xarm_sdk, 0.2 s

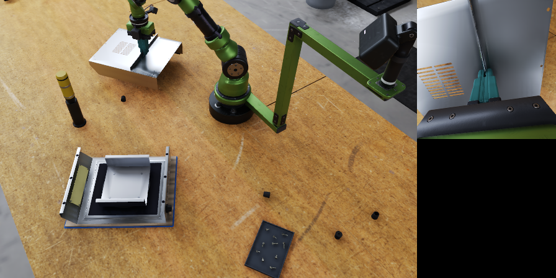R 156 -378 100, -1 0 -100, -58 81 1, 2. Camera 634 804 997, -36 -55 -75, -83 56 -1
arm.set_servo_cartesian([155.6, -377.6, 99.6, 179.7, -0.2, -144.2])
arm.set_gripper_position(21)

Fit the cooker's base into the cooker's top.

arm.set_servo_cartesian([155.0, -378.4, 109.6, 180.1, -0.2, -144.2])
arm.set_gripper_position(2)
